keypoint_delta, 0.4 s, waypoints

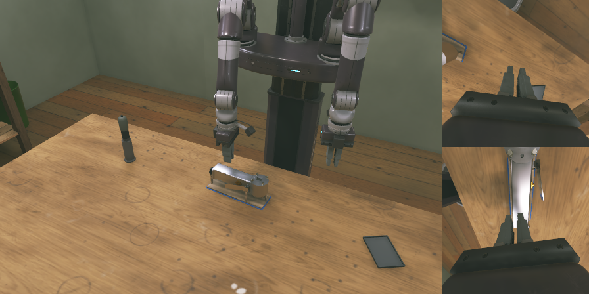R 19 732 1010, 4 100 -2, -37 0 -93, 12. L 353 688 923, 0 100 0, 99 0 -17, 13. Base. Camera 861, -1 56 83, 100 1 0

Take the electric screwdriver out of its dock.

R498499501513500533487500466 L500500500 B500500500
